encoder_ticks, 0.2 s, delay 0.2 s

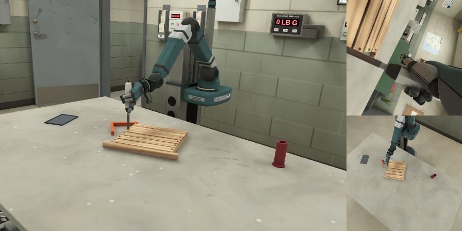R joints 91 36 106 -40 -73, 21 -702 158, -59 -74 -34, 75 -65 11, 0, tips 65 96 79, 22 32 68, 4 34 59. Torso joints 508. Base. Camera 977 -1580 501, -57 77 -29, 79 60 6
3083,2456,3249,1594,1223,0,65,96,79,22,32,68,4,34,59,508,0,0,2048

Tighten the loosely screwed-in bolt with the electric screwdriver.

3082,2464,3247,1590,1225,0,64,95,79,22,34,63,5,38,54,508,0,0,2048
